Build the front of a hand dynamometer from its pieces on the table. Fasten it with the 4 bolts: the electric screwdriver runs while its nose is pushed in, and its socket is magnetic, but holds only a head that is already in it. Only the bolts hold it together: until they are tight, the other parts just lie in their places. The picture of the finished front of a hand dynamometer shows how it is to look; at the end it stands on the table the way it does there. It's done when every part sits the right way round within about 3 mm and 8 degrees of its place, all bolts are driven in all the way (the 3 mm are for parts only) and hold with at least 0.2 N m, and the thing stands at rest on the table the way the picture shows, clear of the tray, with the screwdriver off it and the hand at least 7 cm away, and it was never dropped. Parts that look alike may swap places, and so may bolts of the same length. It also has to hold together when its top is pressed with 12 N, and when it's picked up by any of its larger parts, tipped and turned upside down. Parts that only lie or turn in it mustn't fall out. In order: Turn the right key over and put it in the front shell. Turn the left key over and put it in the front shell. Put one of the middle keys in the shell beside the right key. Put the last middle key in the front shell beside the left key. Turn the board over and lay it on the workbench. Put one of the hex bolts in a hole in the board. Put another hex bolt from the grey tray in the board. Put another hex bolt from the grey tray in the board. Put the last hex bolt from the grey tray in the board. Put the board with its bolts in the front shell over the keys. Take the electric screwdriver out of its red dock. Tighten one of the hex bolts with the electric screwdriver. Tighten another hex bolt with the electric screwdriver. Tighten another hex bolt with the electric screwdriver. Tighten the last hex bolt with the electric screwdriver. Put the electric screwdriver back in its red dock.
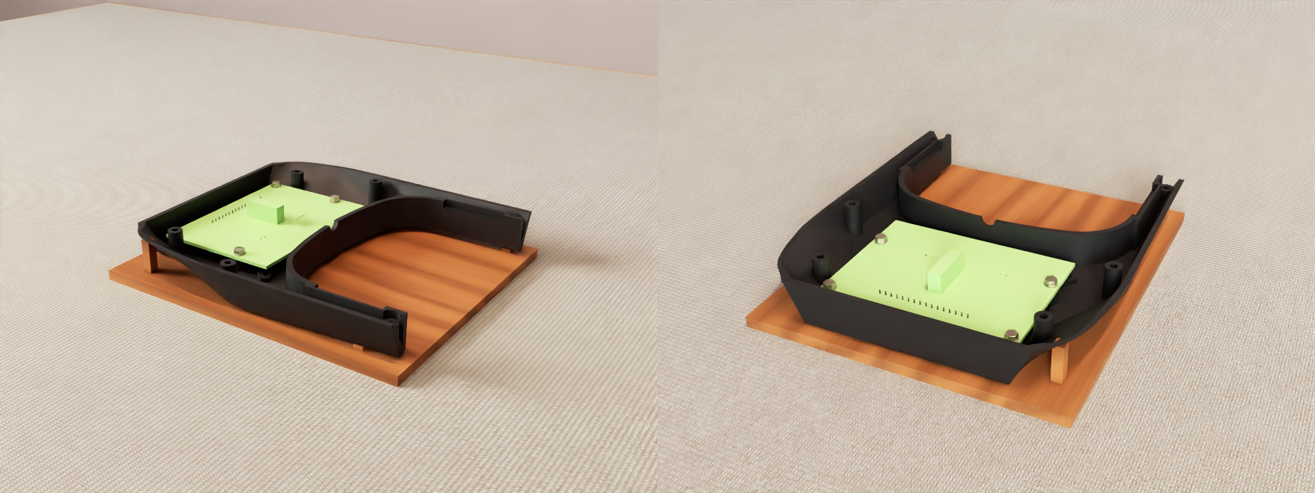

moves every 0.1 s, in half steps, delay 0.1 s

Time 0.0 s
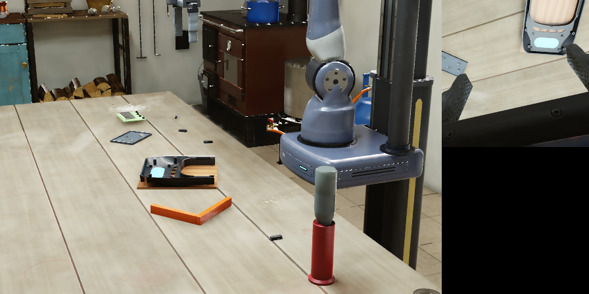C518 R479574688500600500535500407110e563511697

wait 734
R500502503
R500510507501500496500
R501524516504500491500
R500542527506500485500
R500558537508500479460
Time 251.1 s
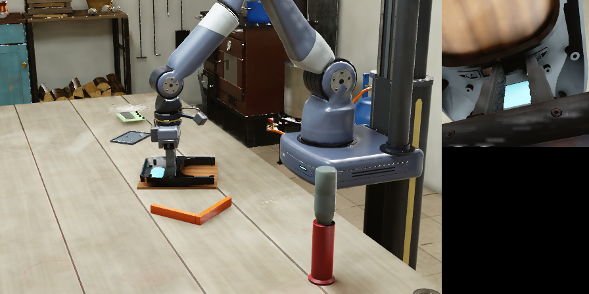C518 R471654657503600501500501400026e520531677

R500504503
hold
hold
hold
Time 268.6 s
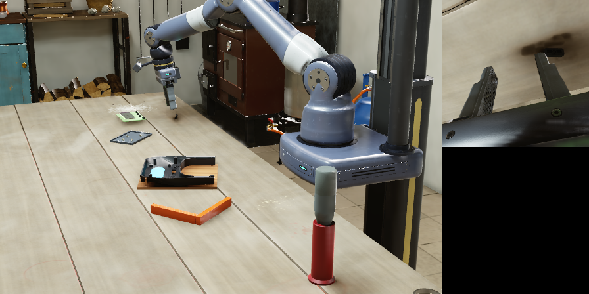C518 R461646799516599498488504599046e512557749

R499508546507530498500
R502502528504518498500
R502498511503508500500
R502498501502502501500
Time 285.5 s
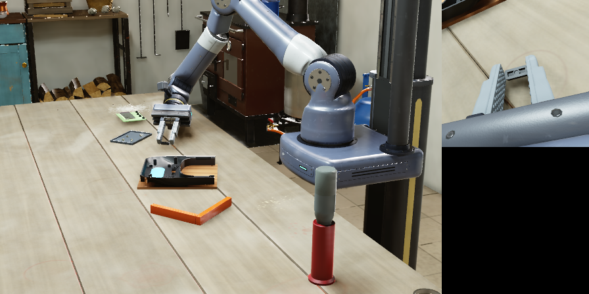C518 R461652719486551415401500516026e510553742

R502510501
R503508500
R501506498
R500506500
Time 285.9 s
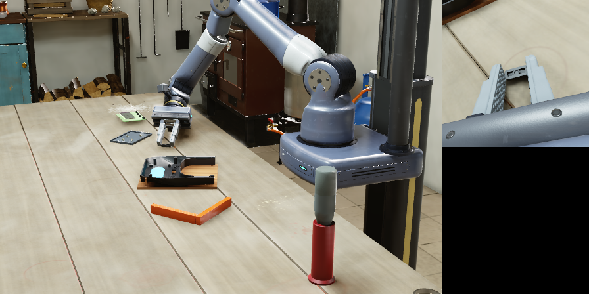C518 R461654719486551415401500516026e509554742

R500504500
R501502498500500500508
hold
hold
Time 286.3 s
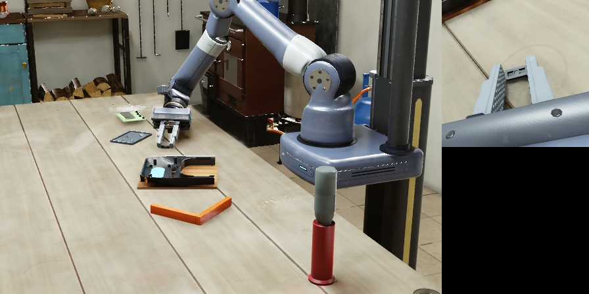C518 R461655719486551415401500516032e509555743

hold
R502498501
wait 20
R501498498
R501496498503500500500
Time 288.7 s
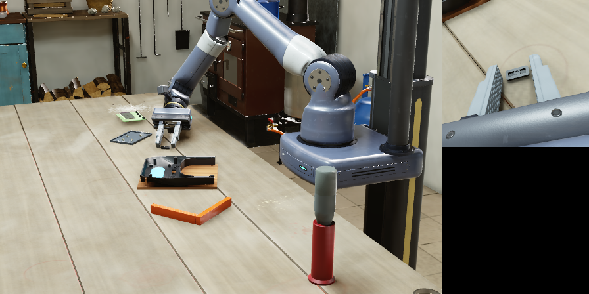C518 R461655720486551415401500516034e509555743

R501494498511500498500
R500494500520500497504
R502494501534500495500
R502496501545500493500
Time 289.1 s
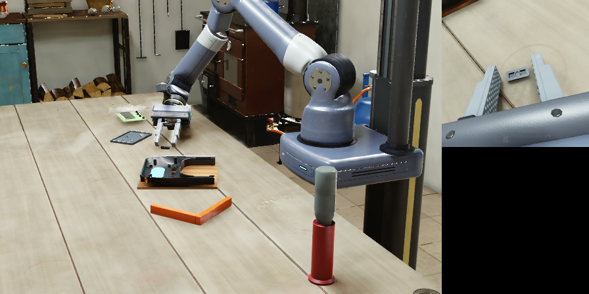C518 R461654720487564424401500516038e511548738

R503496502553500492500
R503500502559500491500
R503500502561498490500
R502500501560498489500
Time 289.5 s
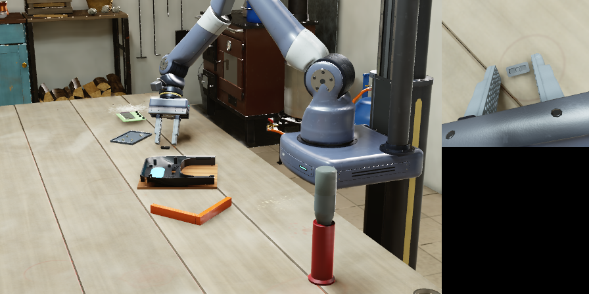C518 R462654720494592462401500516038e515536724

R502500501556500491500
R502500501552500493500
R500498503541500495500
R499500502528500496500
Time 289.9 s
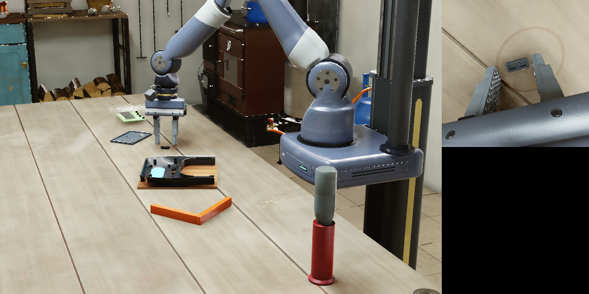C518 R462654720499600495401500516038e516532712

R500500500514500498500
R502498501506500499500
R502498501
hold
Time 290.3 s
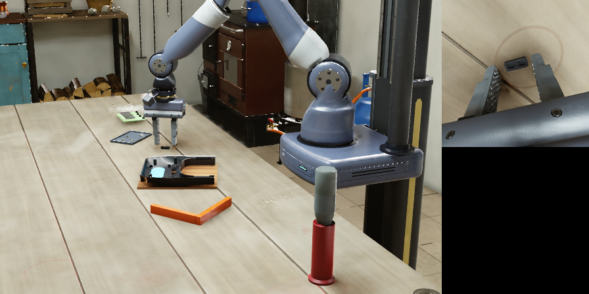C518 R462654720500600500401500516038e516531710

hold
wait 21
R502500501500500500494
R502502501
R502504501
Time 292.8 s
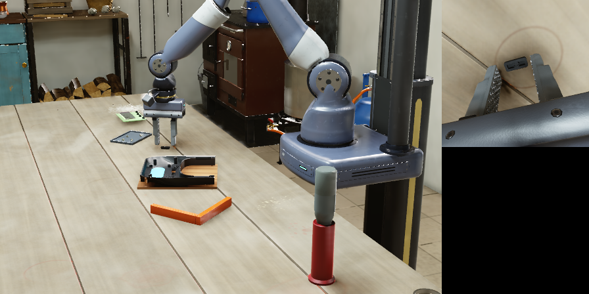C518 R462654721500600500401500516032e516532710

R500506500
R500506500
R500504500
R500504500
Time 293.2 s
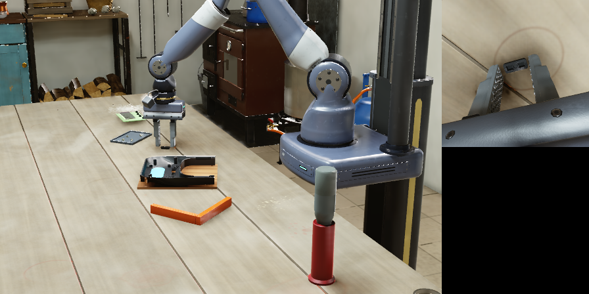C518 R461656721500600500401500516032e515532710

hold
hold
R503498500
hold
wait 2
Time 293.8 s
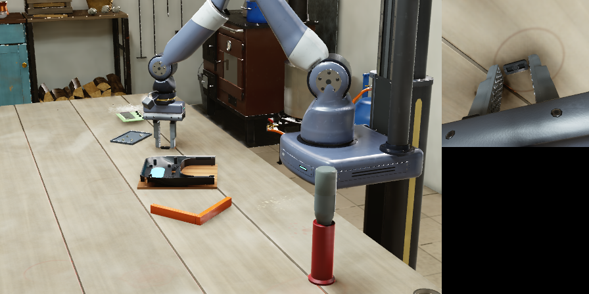C518 R461656720500600500401500516032e515533710

hold
hold
hold
hold
hold
hold
hold
hold
hold
R500500500
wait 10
R502500501500500500497
hold
R500498500500500500497
hold
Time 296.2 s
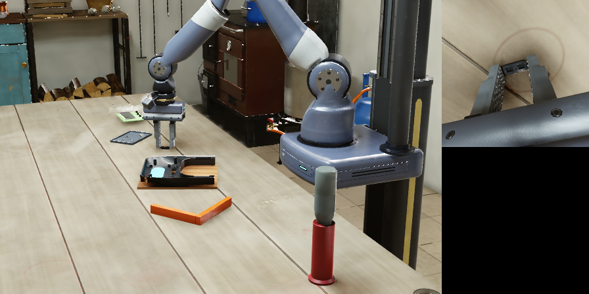C518 R461656721500600500401500516028e515533710

R501500498500500500497
hold
hold
R502498501
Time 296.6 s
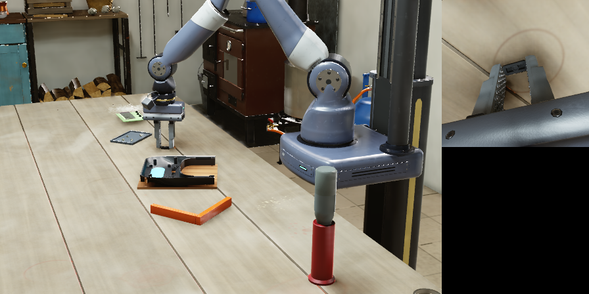C518 R461656720500600500401500516026e514533710

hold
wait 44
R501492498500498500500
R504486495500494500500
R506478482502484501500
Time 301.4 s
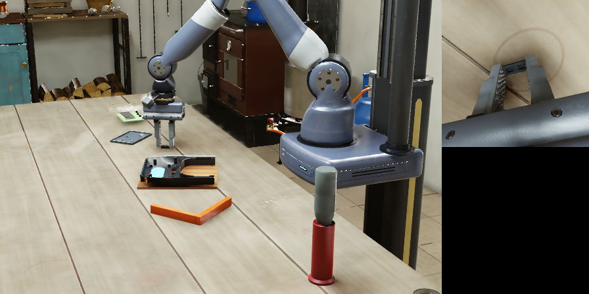C518 R462654720500600500401500512026e515532710

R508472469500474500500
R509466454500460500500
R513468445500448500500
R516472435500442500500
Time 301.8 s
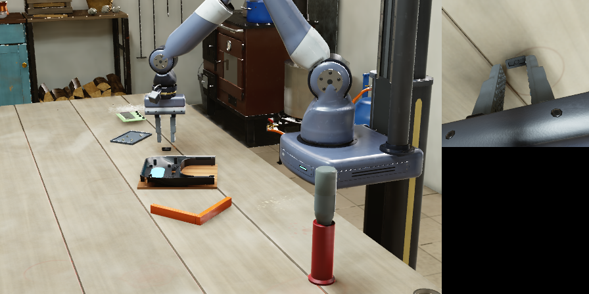C518 R463648711500600500401500485026e520527704

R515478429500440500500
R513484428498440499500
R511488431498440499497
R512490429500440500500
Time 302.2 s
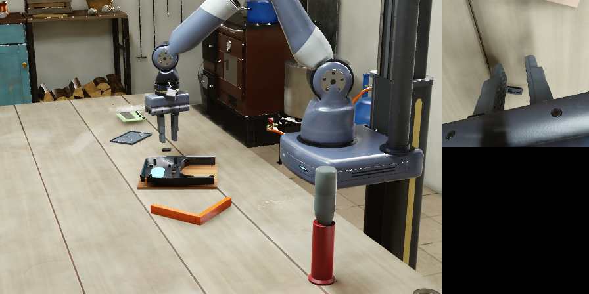C518 R466645695500600500418500443022e524525697

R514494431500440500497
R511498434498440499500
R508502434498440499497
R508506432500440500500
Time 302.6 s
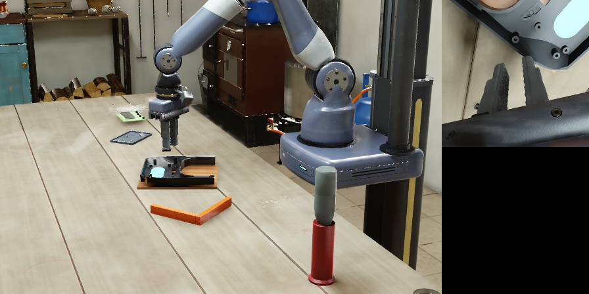C518 R468644678500600500457501410016e525524690

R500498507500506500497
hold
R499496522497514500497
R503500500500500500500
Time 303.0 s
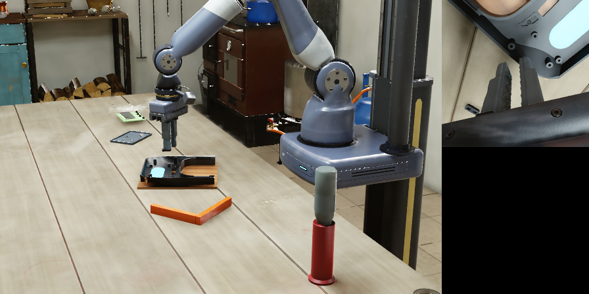C518 R468644681500600500450500413010e525524691

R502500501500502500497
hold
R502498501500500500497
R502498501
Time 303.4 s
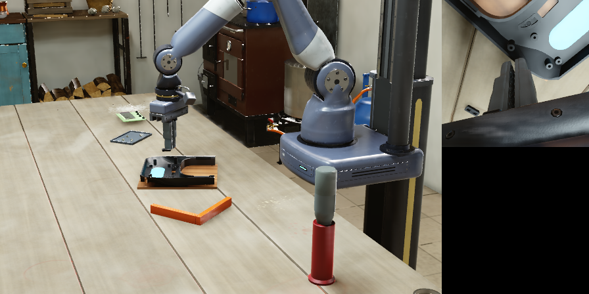C518 R468644681500600500450500413000e525524691

hold
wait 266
R500494510500508500500
R498488523500518500540
R494482538500532500540
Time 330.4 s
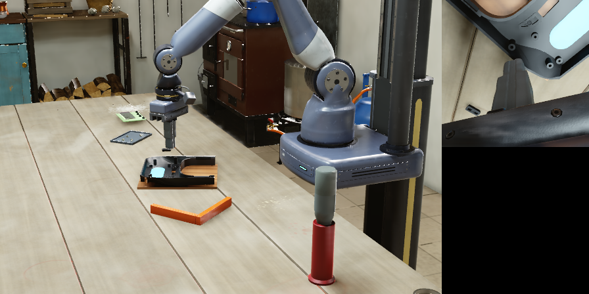C518 R468643683501600500445501417003e526524692

R495482551500544500540
R494486565500556500534
R490494575499562502500
R487506579500564503500
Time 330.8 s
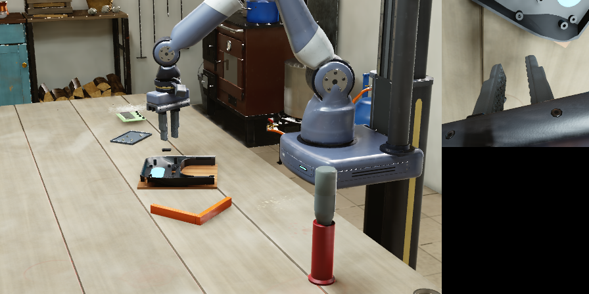C518 R466640697500600499416500445039e527523698

R486518577502562501500
R488528568500558500500
R491534560500552500500
R493530547502540501500
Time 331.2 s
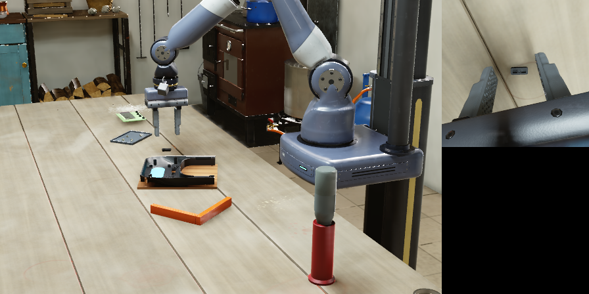C518 R463646712500600499401500486046e522527705

R495522531502526501500
R498510516500512500500
R499502504
hold
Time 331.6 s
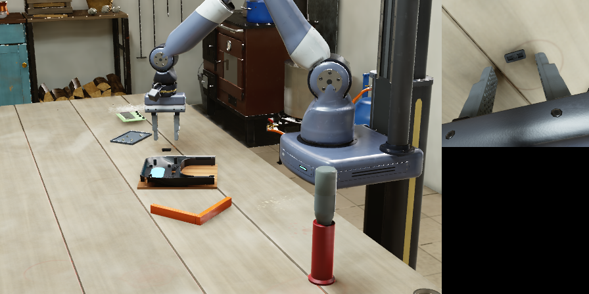C518 R462649716500600499400500499046e519528707

hold
hold
hold
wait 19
R502498501500500500485
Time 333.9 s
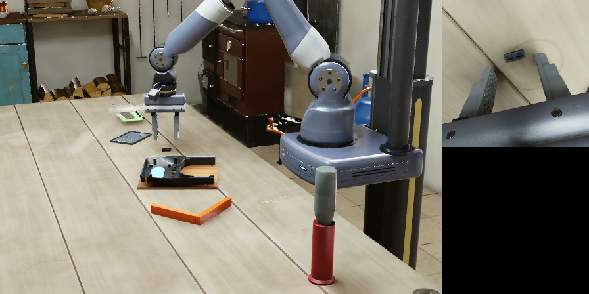C518 R462649716500600500400500498046e519528707

R502502501
R502506501
R501512498
R501516498
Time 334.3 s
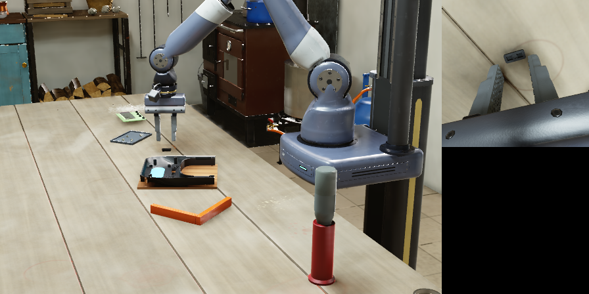C518 R462651716500600500400500498031e519529707

R503520500
R503520502
R502516501
R500512500
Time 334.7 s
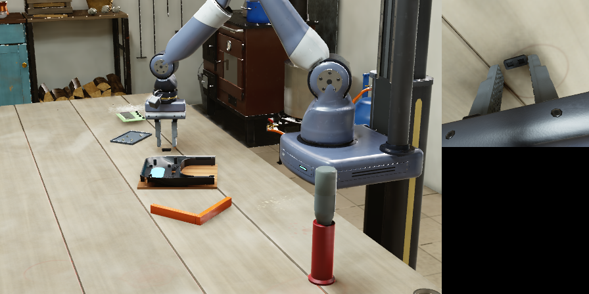C518 R463655716500600500400500498031e516531708

R500508500
R500504500
hold
hold
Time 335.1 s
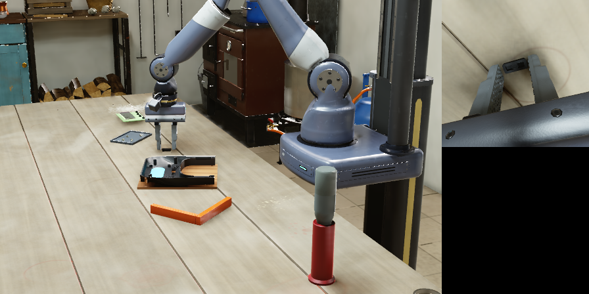C518 R463656716500600500400500498031e515532708

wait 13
R501502498
hold
R501502498
hold
hold
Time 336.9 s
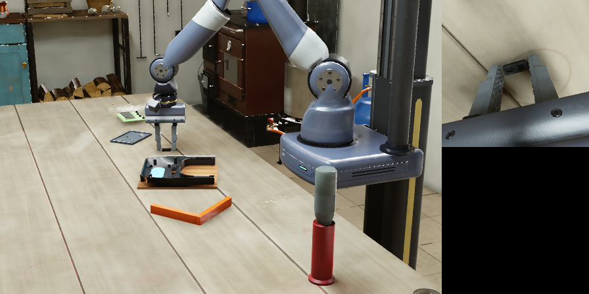C518 R463657716500600500400500498031e515532708

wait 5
R500496500
hold
R501496498
hold
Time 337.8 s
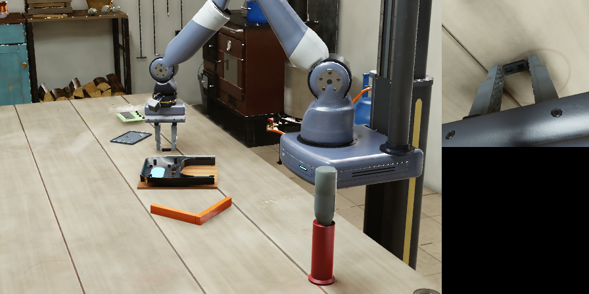C518 R462656716500600500400500498031e515532708

hold
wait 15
R502500501500500500497
hold
R502498501500500500497
